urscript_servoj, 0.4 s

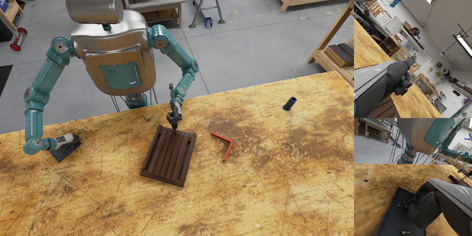R joints 50 46 -44 70 92 -102 -103, 425 -342 -1, -13 -7 -99, -50 87 1, 1, tips 18 35 106, 18 59 108, 6 44 74. L joints 0 37 -8 127 -17 -13 141, 512 208 238, 57 -81 10, -81 -58 -7, 0, tips 65 -95 80, 22 -32 67, 5 -28 65. Torso joints 254. Base. Camera 965 223 961, -54 6 -84, 14 99 -3
servoj([0.8672, 0.8064, -0.7596, 1.2254, 1.5994, -1.7876, -1.7967]) # right
rq_move(252) # right
set_thumb([0.018, 0.035, 0.106]) # right
set_index([0.018, 0.059, 0.108]) # right
set_middle([0.006, 0.044, 0.074]) # right
servoj([-0.0045, 0.6465, -0.1470, 2.2093, -0.3018, -0.2260, 2.4619]) # left
rq_move(255) # left
set_thumb([0.065, -0.095, 0.080]) # left
set_index([0.022, -0.032, 0.067]) # left
set_middle([0.005, -0.028, 0.065]) # left
set_torso([0.254])
set_base([0.000, 0.000, 0.0000])

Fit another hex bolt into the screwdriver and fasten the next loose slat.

servoj([0.8667, 0.8063, -0.7604, 1.2256, 1.5976, -1.7860, -1.7961]) # right
rq_move(255) # right
set_thumb([0.018, 0.038, 0.106]) # right
set_index([0.019, 0.051, 0.108]) # right
servoj([-0.0138, 0.6215, -0.1423, 2.1927, -0.3113, -0.2015, 2.4606]) # left
set_thumb([0.065, -0.096, 0.080]) # left
set_index([0.022, -0.036, 0.062]) # left
set_middle([0.005, -0.034, 0.058]) # left
